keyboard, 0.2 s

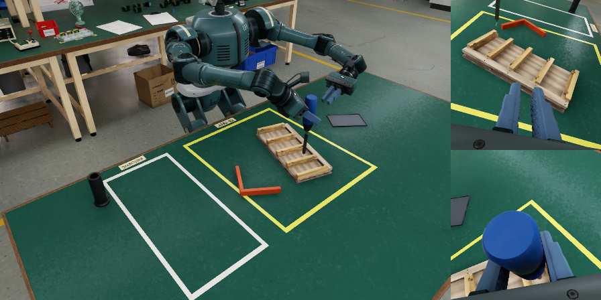R 265 540 892, 78 61 15, 19 1 -98, 35. L 387 627 1157, -66 42 -63, -69 0 72, 14. Base. Camera 1535, -1 60 80, 100 1 0

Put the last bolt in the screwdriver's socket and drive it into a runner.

R> a6 f16 s18 k1 e2 j1 x34
